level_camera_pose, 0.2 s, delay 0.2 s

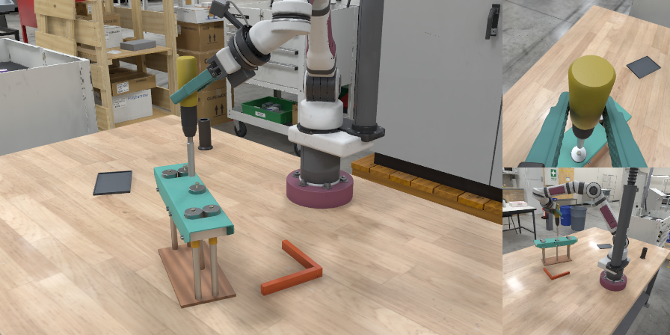R -121 241 979, -75 56 36, 43 -1 90, 35. Camera 600, -1 36 93, 100 2 0
R470560495425556536543499590035

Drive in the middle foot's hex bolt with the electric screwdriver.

R472561494425556536543499590025
